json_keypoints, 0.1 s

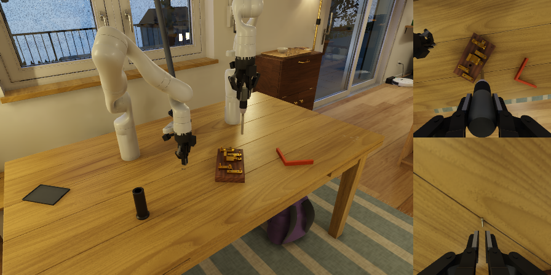R 328 -170 58, 1 -2 -100, -58 81 -2, 9. L 453 53 348, 2 -2 -100, 16 99 -1, 31. Camera 1186 -616 687, -73 49 -48, 57 82 -3
{"right": {"points": [327.6, -167.6, 178.4, 337.0, -181.8, 58.7, 319.9, -158.0, 58.1]}, "left": {"points": [451.7, 54.7, 467.9, 457.5, 77.9, 347.6, 449.5, 27.5, 348.3]}}

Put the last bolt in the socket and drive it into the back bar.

{"right": {"points": [326.8, -168.1, 168.8, 337.3, -182.9, 49.2, 320.0, -158.8, 48.4]}, "left": {"points": [451.6, 54.8, 468.6, 455.0, 62.6, 348.5, 451.9, 42.9, 348.8]}}
